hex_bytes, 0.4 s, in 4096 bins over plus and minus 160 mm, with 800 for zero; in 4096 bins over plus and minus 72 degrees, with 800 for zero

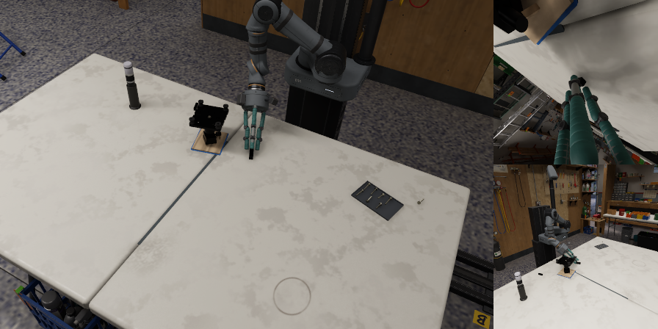R 62 1069 1164, -5 64 -76, 4 77 64, 30. Base. Camera 1098, 3 71 71, 100 -4 0

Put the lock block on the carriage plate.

808800873800800800C31800800800
